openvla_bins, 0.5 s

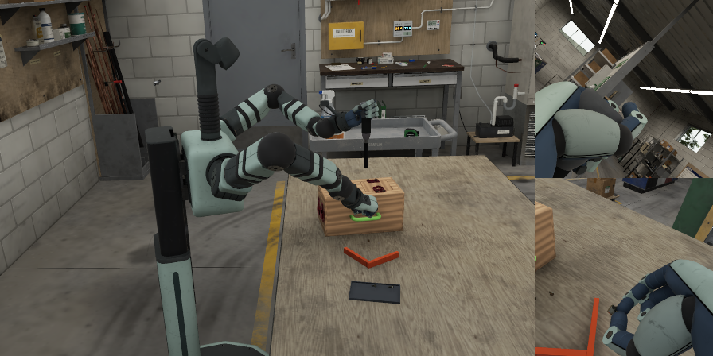R 291 109 1645, -3 57 82, 99 -8 9, 0, tips 15 34 89, 16 46 91, 6 37 53, -8 36 47. L 335 -219 1670, 34 0 -94, -86 41 -31, 0, tips 33 -54 86, 16 -30 64, 5 -28 61, -8 -26 55. Base. Camera 892, -5 -94 -34

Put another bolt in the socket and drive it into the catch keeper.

135 118 156 172 101 127 0 128 128 128 128 128 128 128 128 128 128 128 128 128 128 128 128 128 128 0 128 128 128 128 128 128 128 128 128 128 128 128 128 128 128
